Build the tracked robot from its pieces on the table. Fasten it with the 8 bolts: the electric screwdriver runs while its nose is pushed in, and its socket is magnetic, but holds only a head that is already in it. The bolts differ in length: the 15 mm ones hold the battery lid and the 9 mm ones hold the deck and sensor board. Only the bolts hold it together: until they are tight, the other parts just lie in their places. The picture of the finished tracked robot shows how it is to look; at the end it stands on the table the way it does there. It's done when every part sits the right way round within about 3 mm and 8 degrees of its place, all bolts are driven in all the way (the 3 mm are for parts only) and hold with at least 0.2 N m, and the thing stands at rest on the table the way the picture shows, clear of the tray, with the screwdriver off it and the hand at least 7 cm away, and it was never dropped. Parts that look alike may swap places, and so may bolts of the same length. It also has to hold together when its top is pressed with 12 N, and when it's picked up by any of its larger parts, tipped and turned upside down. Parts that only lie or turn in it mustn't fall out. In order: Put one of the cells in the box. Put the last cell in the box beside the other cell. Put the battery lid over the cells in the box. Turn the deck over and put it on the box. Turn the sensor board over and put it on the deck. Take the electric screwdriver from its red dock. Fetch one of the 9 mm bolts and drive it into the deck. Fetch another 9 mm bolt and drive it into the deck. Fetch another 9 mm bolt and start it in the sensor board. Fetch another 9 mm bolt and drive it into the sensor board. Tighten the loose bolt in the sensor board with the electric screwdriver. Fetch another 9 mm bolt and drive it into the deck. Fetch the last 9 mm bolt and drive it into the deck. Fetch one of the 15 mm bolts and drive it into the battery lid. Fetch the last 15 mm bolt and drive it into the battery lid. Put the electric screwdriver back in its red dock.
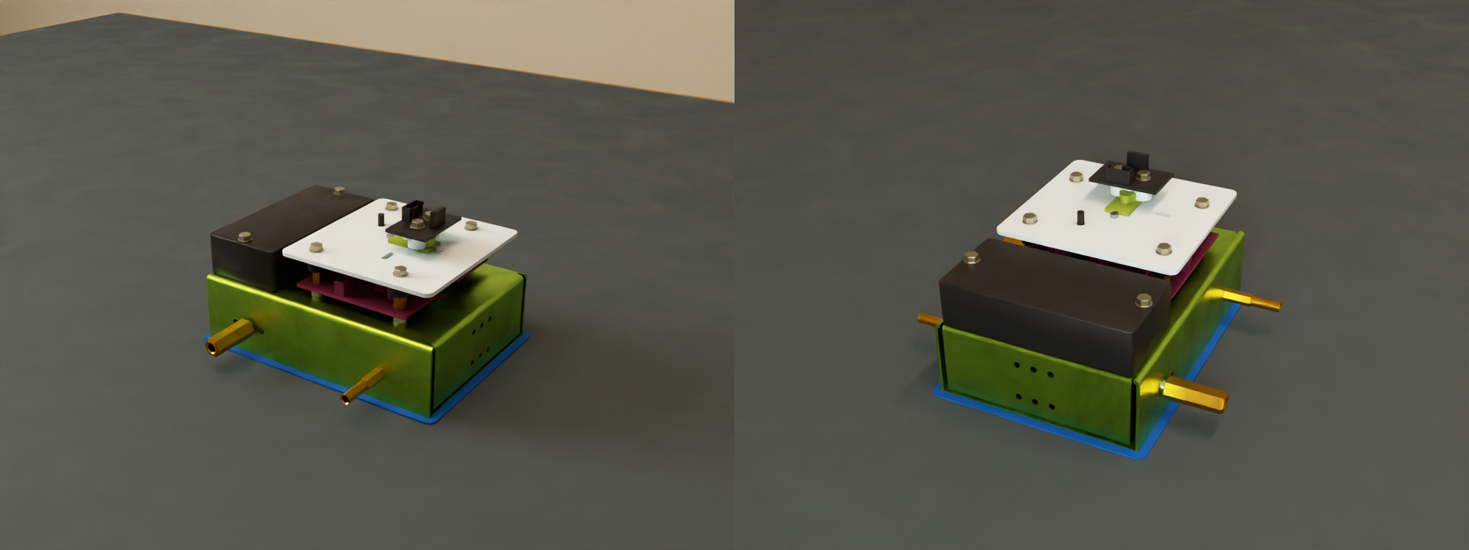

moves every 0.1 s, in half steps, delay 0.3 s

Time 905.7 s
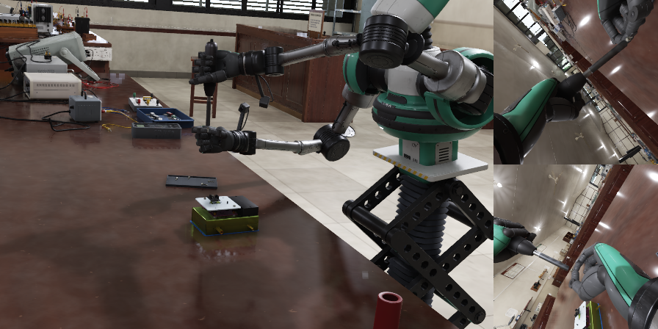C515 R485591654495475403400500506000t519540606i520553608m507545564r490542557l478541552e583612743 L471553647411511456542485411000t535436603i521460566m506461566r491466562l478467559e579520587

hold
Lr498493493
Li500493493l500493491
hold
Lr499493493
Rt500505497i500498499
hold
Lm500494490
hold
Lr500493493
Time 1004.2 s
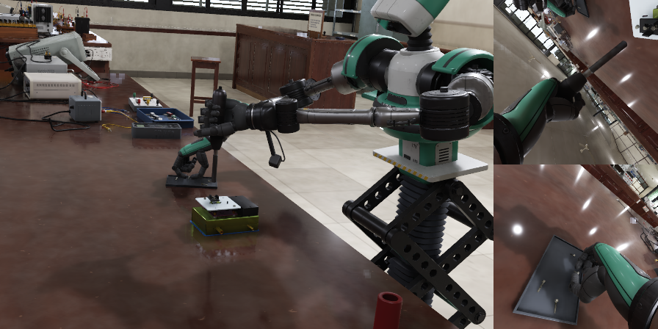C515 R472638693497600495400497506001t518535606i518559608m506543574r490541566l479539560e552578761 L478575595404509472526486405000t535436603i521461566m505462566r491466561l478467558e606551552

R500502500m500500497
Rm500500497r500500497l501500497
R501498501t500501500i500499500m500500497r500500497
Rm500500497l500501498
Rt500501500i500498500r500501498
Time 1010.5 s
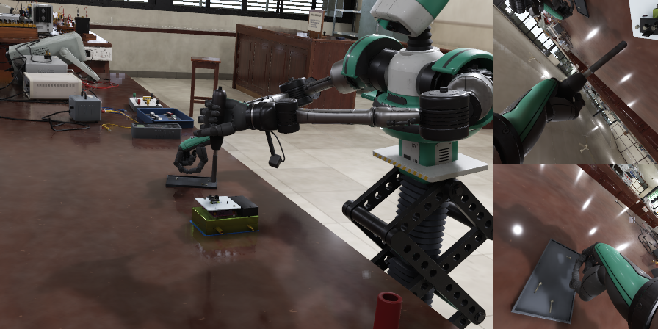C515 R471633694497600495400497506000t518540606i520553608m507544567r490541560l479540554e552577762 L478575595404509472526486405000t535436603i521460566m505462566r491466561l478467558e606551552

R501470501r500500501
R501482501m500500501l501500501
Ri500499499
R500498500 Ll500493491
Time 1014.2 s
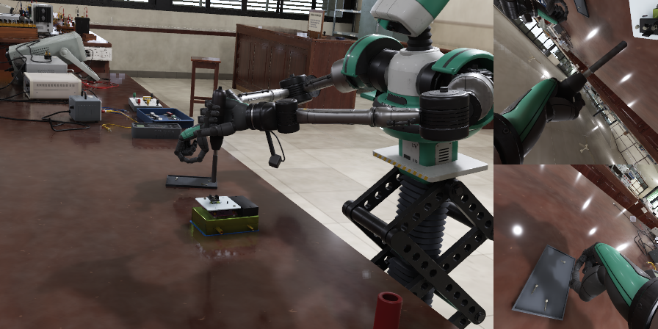C515 R472625694496600495400496505000t518540606i519553608m507544570r490541562l479540556e551574763 L478575595404509472526486404000t535436603i520460566m505462566r490466561l478467559e606551552

R556492489512478519500 L511480574500532497500
R554492488511476517500 L513478578501536499500
R549492488511476517500 L512480581501536499500
R543492487511478517500 L513480578501536499500
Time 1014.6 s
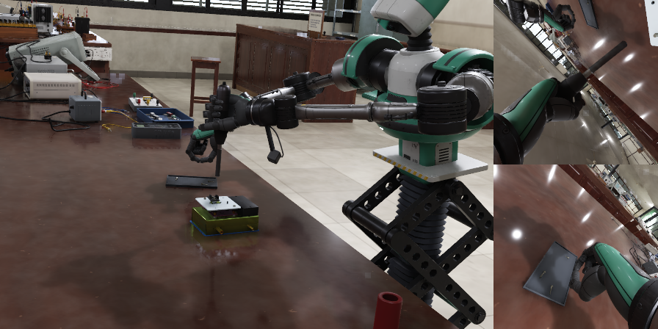C515 R480624692486599501401486492000t518540606i519553608m507544570r490541562l479540556e555573767 L480573606401509488511486402000t535436603i520460566m505462566r490466561l478467559e605549552

R539494483512478519500 L513480578500536497500
R536494480512476519500 L513482578499536499500
R533494480511476517500 L511480580500536500500
R529492481511478517500 L510480578501536499500
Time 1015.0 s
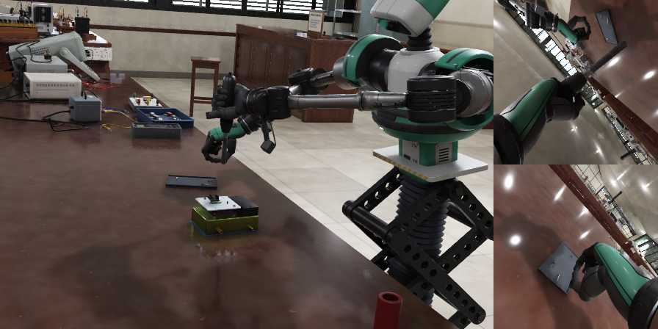C515 R490622690472596505407474474000t518540606i519553608m507544570r490541562l479540556e559570772 L482569624401509514485487402000t535436603i520460566m505462566r490466561l478467558e600544555

R526494481511478517500 L510484570500532497500
R526494481512478519500 L509496557499526499500
R525492480512478519500 L506510536500516500500
R523494478512476519500 L504520516
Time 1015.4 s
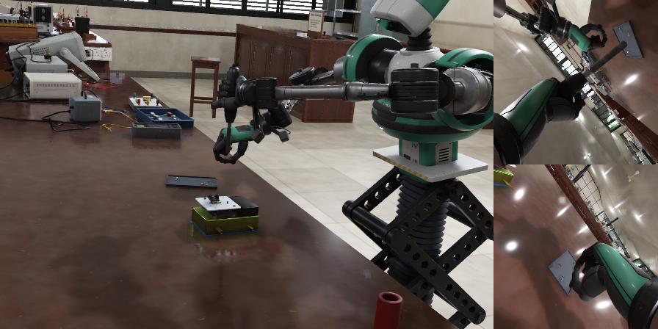C515 R496620685458590507417465456000t518540606i519553608m507544570r490541562l479540556e561570774 L485565642409509539460487409000t535436603i520460566m505462566r490466561l478467558e592542561

R522494477511476517500 L501518501
R521494478509478519500 L503508500499500499500
R521494478511478520500e499496501 L501500501
R519494477512476519500 L501498501
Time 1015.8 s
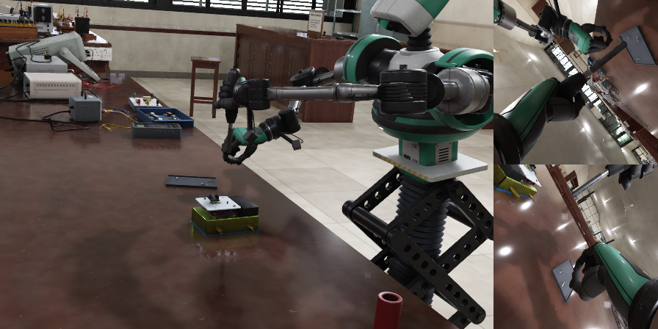C515 R500619681445583507431459440000t518540606i519553608m507544570r490541562l479540556e562570775 L486568648413509548451487414000t535436603i520460566m505462566r490466561l478467558e588543566

R516492477512476519500
R518494478511478517500
R516494479511478517500
R516494479511476517500
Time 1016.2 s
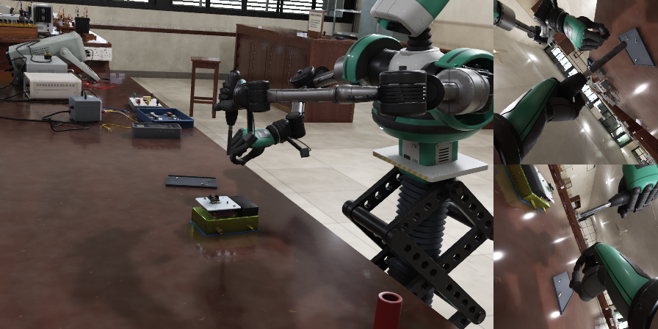C515 R504617676433574503449457426000t518540606i519553608m507544570r490541562l479540556e562570775 L486569648413509548451487414000t535436603i520460566m505462566r490466561l478467558e588544566

R516494479512476519500
R518494478512476519500
R516494477509478519500 Lm501493493
R514494476509478519500
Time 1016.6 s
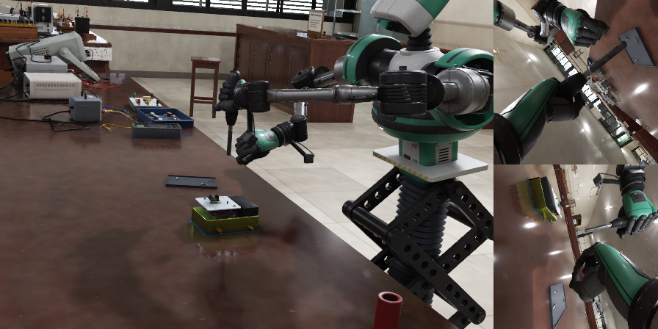C515 R507616671423563496471458414000t518540606i519553608m507544570r490541562l479540556e563570775 L486569648413509548451487414000t535436603i520460566m505462566r490466561l478467558e588544566

R511494476511476517500
R511492479512476519500
R509492481512478519500 Lm500493493
R507492478511478517500 Lm499493493
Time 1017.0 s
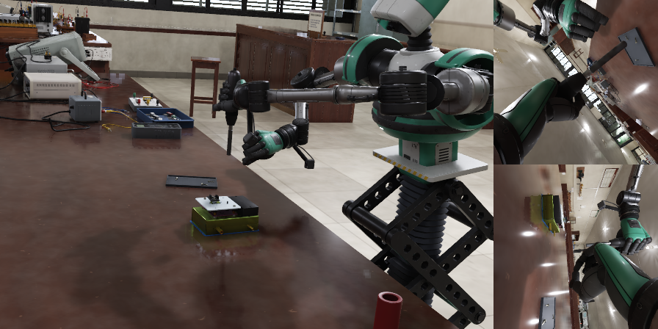C515 R510614666417554488488462408000t518540606i519553608m507544570r490541562l479540556e563571775 L486569648413509548451487414000t535436603i520460566m506462566r490466561l478467558e588544566

R504492475511476517500
R502492473512476519500
R497494473512478519500
R493494471509478519500 Ll501493490
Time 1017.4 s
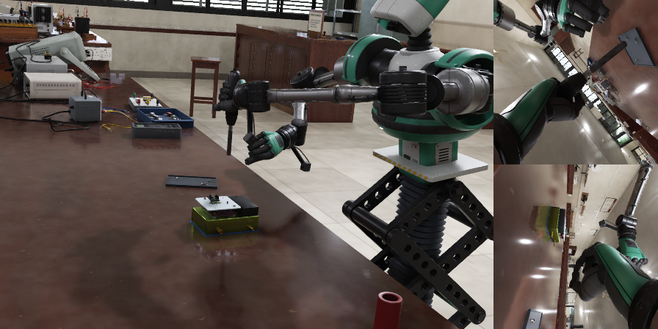C515 R511613661413544478509470405000t518540606i519553608m507544570r490541562l479540556e562571774 L486569648413509548451487414000t535436603i520460566m506462566r490466561l478467558e588544566

R488494470511476517500
R486494470512476519500
R481492468512476519500
R477492467511478517500t500501500
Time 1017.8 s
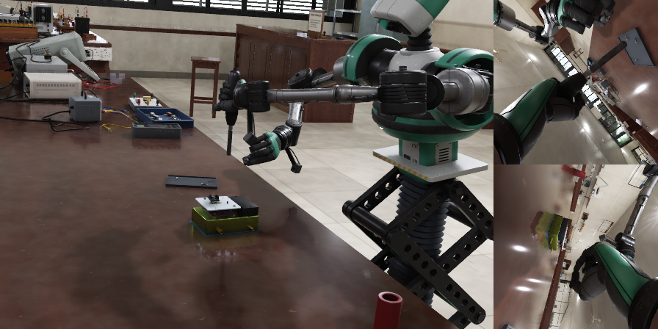C515 R509611653412533465531482406000t518540606i519553608m507544570r490541562l479540556e559572772 L486569648413509548451487414000t535436603i520460566m505462566r490466561l478467558e588544566

R473490465508480514500
R470490468508484512500 Ll500493491
R473488473504490507500
R474488481
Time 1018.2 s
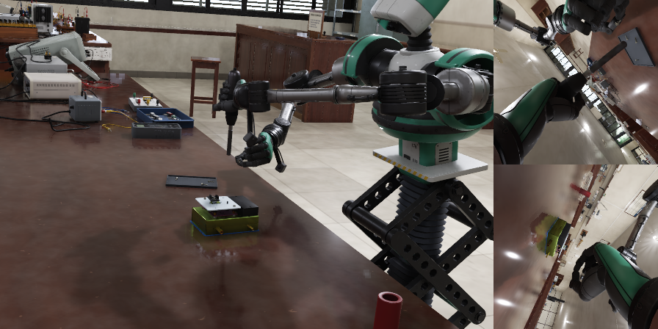C515 R505609647415526455545493411000t518540606i519553608m507544570r490541562l479540556e556572769 L486569648413509548451487414000t535436603i520460566m505462566r490466561l478467558e588544566

R481492488500500500500
hold
R500496500
hold
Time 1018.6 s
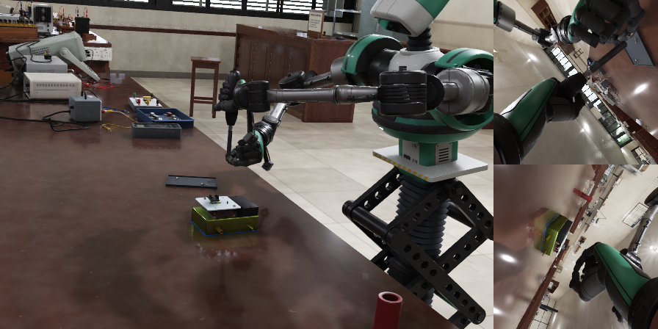C515 R499607641416523450551498414000t518540606i519553608m507544570r490541562l479540556e551572763 L486569648413509548451487414000t535436603i520460566m505462566r490466561l478467558e588544566

hold
hold
hold
hold
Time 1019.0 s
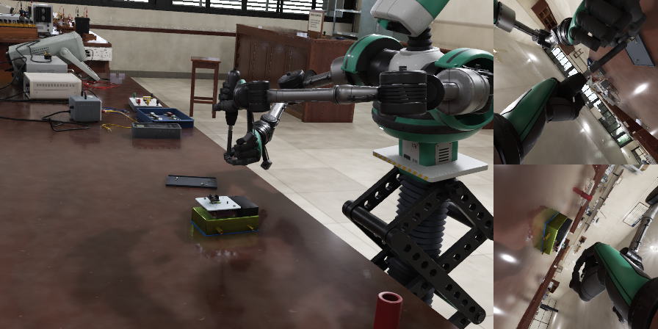C515 R499607641416523450551498414000t518540606i519553608m507544570r490541562l479540556e550572763 L486569648413509548451487414000t535436603i520460566m505462566r491466562l478467558e588544566

hold
hold
hold
Li501494492
hold
Lm500492494
hold
Lr500493492
hold
hold
hold
Lr499493493
Li500494493m500493493
hold
hold
hold
hold
hold
hold
hold
Lm499493493
hold
hold
hold
hold
hold
hold
hold
hold
Lr499492494
Ll500493491
hold
hold
Lm500492494r499493493
hold
hold
hold
Lm500493493
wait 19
Lr499493492
hold
hold
hold
hold
Lm500493493
hold
Lr500493493
hold
hold
hold
hold
hold
hold
Lr499493493
hold
hold
hold
hold
hold
hold
Li501494492
hold
Rt501502499
hold
hold
hold
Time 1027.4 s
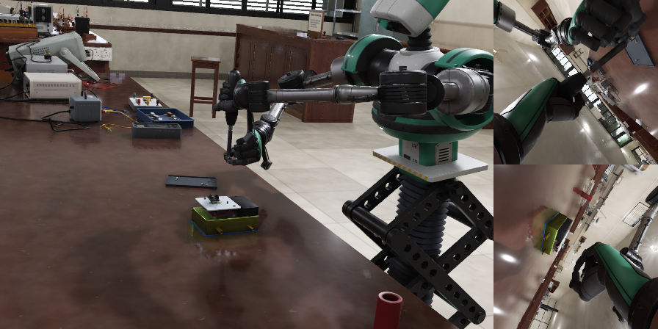C515 R499607641416523450551498414000t518540606i519553608m507544570r490541562l479540556e550572763 L486569648413509548451487414000t535436603i521461566m506462566r491466561l478467559e588544566

hold
Rt500501499
L500498500499502499500
R501500501500506500500 L503498503499506499500i500494493
R501502501500512500500 L504496504499512499500
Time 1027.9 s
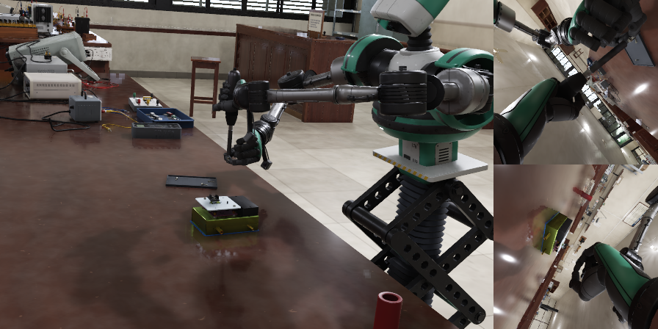C515 R499607641416523450551498414000t518540606i519553608m507544570r490541562l479540556e550572763 L486569648413509548451487414000t535436603i521461566m506462566r491466561l478467559e588544566

R503502500500518500500 L505496506500516500500r499492494
R503502500500520500500e488490490 L504498507500518500500
R501502501500516500500 L504498507500518497500
R501502501501514501500 L503496506500514497500
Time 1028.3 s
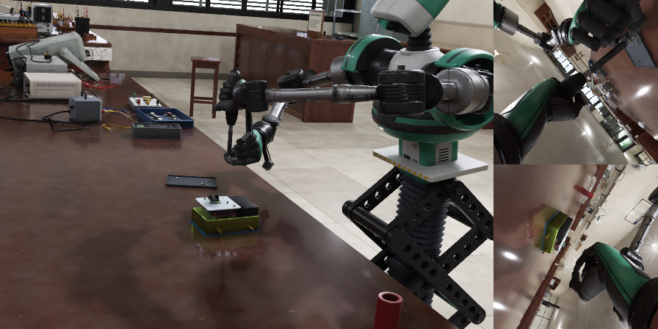C515 R499607641414523455545498411000t518540606i519553608m507544570r490541562l479540556e549571762 L486569649416510553446486417000t535436603i520461566m506462566r491466561l478467559e586544567

L503498503499508499500
R503500500 L501498501
Lm499493493r499493493
hold
